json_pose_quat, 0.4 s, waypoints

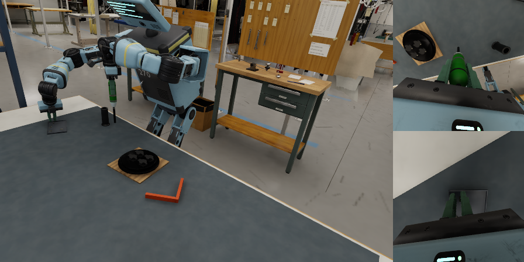R 556 -336 789, -7 -27 -96, -96 27 -1, 12. L 441 82 1050, 0 0 -100, -51 -86 0, 33. Base. Camera 1126 1044 1466, -74 -49 -47, -59 80 10
{"right": {"position": [0.556, -0.336, 0.789], "rotation": [0.110, 0.596, -0.791, 0.087], "gripper": 0.012}, "left": {"position": [0.441, 0.082, 1.050], "rotation": [0.002, -0.964, 0.266, 0.002], "gripper": 0.033}, "base": [0.000, 0.000, 0.000]}

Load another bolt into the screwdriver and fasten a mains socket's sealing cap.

{"right": {"position": [0.555, -0.336, 0.781], "rotation": [0.110, 0.596, -0.790, 0.087]}, "left": {"position": [0.441, 0.082, 1.052], "rotation": [0.000, -0.964, 0.266, 0.002], "gripper": 0.000}}
